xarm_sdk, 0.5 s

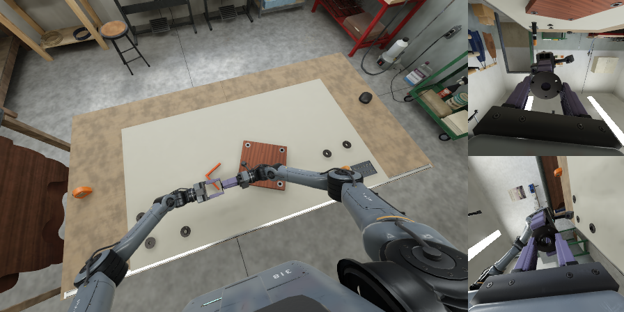R 370 -19 234, 0 100 0, -9 0 -100, 37. L 371 7 235, 0 -100 0, 99 0 17, 59. Base. Camera 213 -17 1023, 35 -11 -93, -30 -95 0
right.set_servo_cartesian([370.2, -19.2, 234.4, -89.8, 5.0, 0.0])
right.set_gripper_position(335)
left.set_servo_cartesian([370.7, 7.4, 234.7, 91.2, 80.1, 1.1])
left.set_gripper_position(537)
base.move(0.0, 0.0, 0.0)

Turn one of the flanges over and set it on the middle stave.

right.set_servo_cartesian([370.5, -17.3, 234.3, -89.9, 4.9, 0.0])
right.set_gripper_position(299)
left.set_servo_cartesian([370.8, 7.5, 234.8, 91.0, 80.1, 1.0])
left.set_gripper_position(507)
